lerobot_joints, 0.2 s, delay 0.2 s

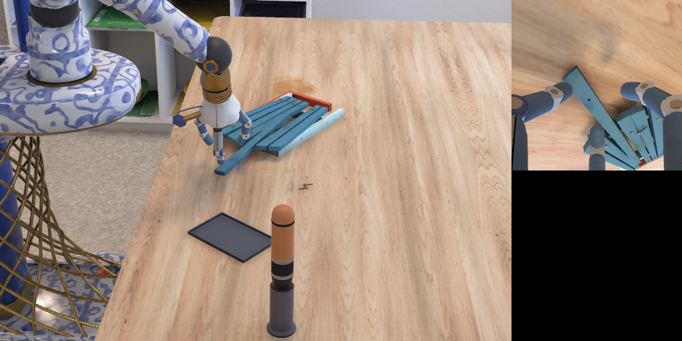R joints 71 56 53 108 -36 46 -90, 447 -154 57, 3 31 -95, 2 95 31, 60, tips 0 -38 147, 33 19 147, -33 20 147. Torso joints 522. Base. Camera 632 -1795 903, -6 87 -48, 100 7 0
{"j1.pos": 70.7, "j2.pos": 55.7, "j3.pos": 52.7, "j4.pos": 108.4, "j5.pos": -36.0, "j6.pos": 45.6, "j7.pos": -90.4, "grip.pos": 42, "thumb_x.pos": 0.0, "thumb_y.pos": -37.9, "thumb_z.pos": 146.9, "index_x.pos": 32.5, "index_y.pos": 18.7, "index_z.pos": 147.1, "middle_x.pos": -32.8, "middle_y.pos": 19.5, "middle_z.pos": 147.0, "t1.pos": 521.6, "forward.pos": 0.0, "left.pos": 0.0, "turn_left.pos": 0.0}

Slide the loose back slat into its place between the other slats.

{"j1.pos": 71.4, "j2.pos": 57.3, "j3.pos": 51.6, "j4.pos": 108.0, "j5.pos": -36.1, "j6.pos": 46.2, "j7.pos": -91.6, "grip.pos": 42, "thumb_x.pos": 0.0, "thumb_y.pos": -38.0, "thumb_z.pos": 146.9, "index_x.pos": 32.6, "index_y.pos": 18.7, "index_z.pos": 147.0, "middle_x.pos": -33.3, "middle_y.pos": 19.3, "middle_z.pos": 146.9, "t1.pos": 521.6, "forward.pos": -0.2, "left.pos": 0.2, "turn_left.pos": 0.0}
